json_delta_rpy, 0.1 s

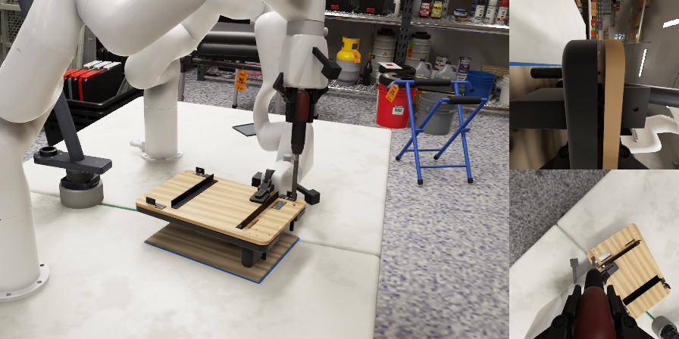R 505 36 282, 7 -25 -96, -70 -70 13, 34. L 446 -19 82, -14 -99 -1, -1 -1 100, 25. Camera 670 -1010 610, -22 89 -40, 96 26 5

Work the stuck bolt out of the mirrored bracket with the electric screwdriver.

{"right": {"grip": 0.00}, "left": {"grip": 0.00}}
